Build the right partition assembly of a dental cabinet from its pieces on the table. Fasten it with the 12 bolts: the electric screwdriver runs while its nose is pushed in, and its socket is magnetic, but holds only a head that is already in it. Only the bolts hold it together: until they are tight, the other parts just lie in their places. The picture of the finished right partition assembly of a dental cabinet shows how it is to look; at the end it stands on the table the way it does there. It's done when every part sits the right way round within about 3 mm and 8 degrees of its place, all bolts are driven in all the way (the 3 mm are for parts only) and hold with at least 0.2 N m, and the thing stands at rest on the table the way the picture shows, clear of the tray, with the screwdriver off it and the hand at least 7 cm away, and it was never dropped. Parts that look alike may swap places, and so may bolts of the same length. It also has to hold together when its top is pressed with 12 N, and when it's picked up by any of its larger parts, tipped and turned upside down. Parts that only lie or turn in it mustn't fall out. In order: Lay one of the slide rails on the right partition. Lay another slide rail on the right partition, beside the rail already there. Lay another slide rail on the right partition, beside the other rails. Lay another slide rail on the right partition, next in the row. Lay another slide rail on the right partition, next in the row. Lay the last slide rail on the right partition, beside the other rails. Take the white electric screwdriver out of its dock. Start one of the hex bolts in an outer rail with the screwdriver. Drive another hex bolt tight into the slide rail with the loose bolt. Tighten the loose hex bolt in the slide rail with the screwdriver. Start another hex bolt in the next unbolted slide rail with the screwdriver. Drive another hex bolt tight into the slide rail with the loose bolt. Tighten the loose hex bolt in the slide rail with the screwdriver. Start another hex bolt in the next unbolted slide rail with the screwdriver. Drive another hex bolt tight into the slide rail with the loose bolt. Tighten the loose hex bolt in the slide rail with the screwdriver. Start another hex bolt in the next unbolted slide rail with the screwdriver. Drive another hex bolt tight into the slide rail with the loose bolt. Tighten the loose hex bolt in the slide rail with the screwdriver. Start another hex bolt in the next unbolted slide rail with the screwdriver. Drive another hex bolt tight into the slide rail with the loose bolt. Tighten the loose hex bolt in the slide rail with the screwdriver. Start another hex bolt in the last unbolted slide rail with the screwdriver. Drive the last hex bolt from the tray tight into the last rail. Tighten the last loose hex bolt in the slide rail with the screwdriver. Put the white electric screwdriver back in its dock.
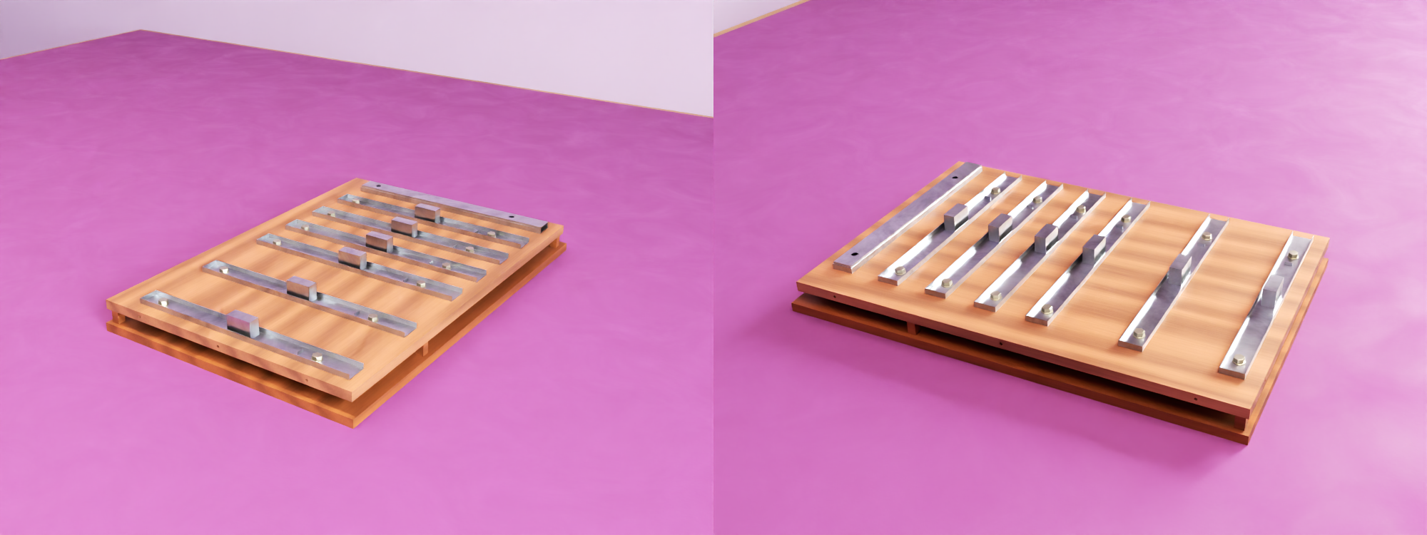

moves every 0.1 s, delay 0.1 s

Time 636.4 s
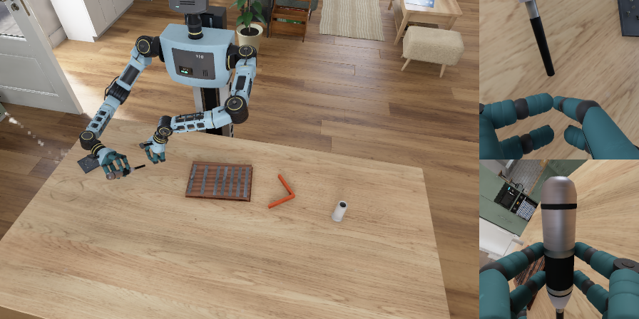C551 R374763446575527439447579469026t519479631i519521630m481521630r481479630e353741555 L396777477455589497442473577000t501499632i519487605m481487606r481513606e500713490

R475513497513505497500 L474514503502489495500
R488506499 L487508503
R497501500 L496503502500497499500
hold
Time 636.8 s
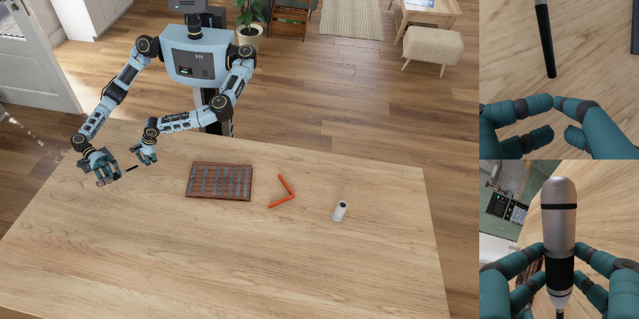C551 R365768445573532439449584483026t519479631i519521630m481521630r481479630e352737550 L388781478460592495432474569000t501499632i519487605m481487606r481513606e484715496

R501498501500501501500
R501498501i501469485
Ri501469485
Ri501469485
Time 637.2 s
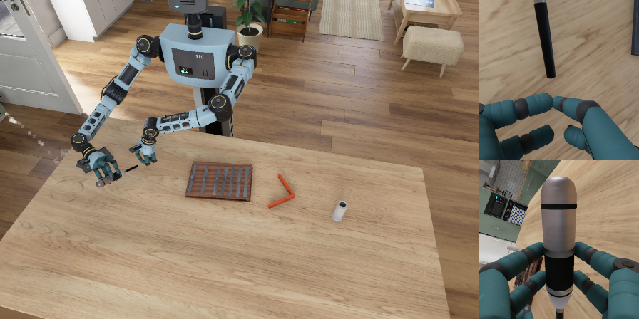C551 R364768445572533439448584484026t519479631i519521630m481521630r481479630e352737550 L387782478461592495432474568000t501499632i519487605m481487606r481513606e483715496

Ri501469485 L502499501
Ri501469485 B500498500
Ri501469485 B500491500
Ri501469485 B500479500
Ri501469485 B500467500
